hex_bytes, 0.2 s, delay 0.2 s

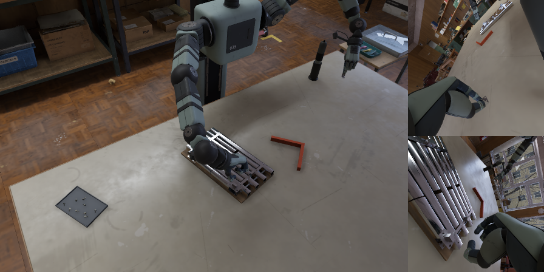R 121 851 652, 27 94 -20, 72 -6 69, 8, tips 14 25 91, 15 54 92, 6 36 63, -9 34 55. L 658 840 1254, -1 100 -6, 20 6 98, 0, tips 13 -36 103, 14 -45 104, 6 -38 53, -8 -36 47. Base. Camera 939, 1 71 70, 100 -1 0

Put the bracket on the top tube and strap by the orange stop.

800800800800800800E738008008008008008008008008008008008007FE7F773E800800800FFF800800800800800800800800800800800800800800800
